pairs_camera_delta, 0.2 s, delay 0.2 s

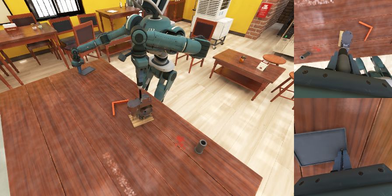R -682 -270 1343, -7 78 62, -42 54 -73, 4. L -39 -105 678, -2 72 69, -37 -65 66, 30. Base. Camera 766, 1 -72 -70

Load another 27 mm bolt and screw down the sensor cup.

R: position x=+2 y=-2 z=+2 grip=+3 | L: position x=+0 y=-1 z=-1 rotation rx=-0.1 ry=+0.0 rz=+0.0 grip=-30 | base forward=+0 left=+0 turn_left=+0.0
